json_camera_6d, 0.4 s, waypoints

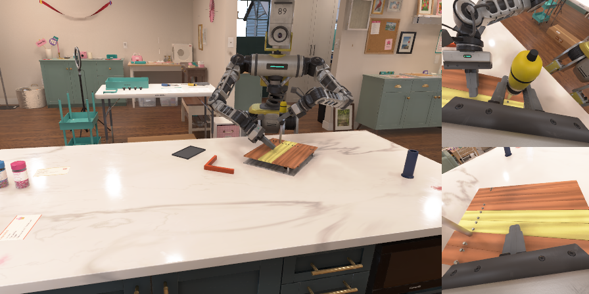R 243 -2 1505, 76 65 -3, -30 32 -90, 0. L 297 -141 1559, -67 44 60, 53 -27 80, 31. Base. Camera 559, 2 -94 -34
{"right": {"position": [0.243, -0.002, 1.505], "rotation": [0.572, -0.695, -0.435, -0.300, 0.317, -0.900], "gripper": 0.000}, "left": {"position": [0.297, -0.141, 1.559], "rotation": [-0.513, -0.857, 0.050, 0.533, -0.272, 0.801], "gripper": 0.031}, "base": [0.000, 0.000, 0.000]}

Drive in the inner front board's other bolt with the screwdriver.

{"right": {"position": [0.243, 0.000, 1.506], "rotation": [0.582, -0.688, -0.434, -0.294, 0.320, -0.901], "gripper": 0.000}, "left": {"position": [0.297, -0.139, 1.559], "rotation": [-0.521, -0.851, 0.058, 0.535, -0.273, 0.799], "gripper": 0.022}, "base": [0.000, 0.000, 0.000]}
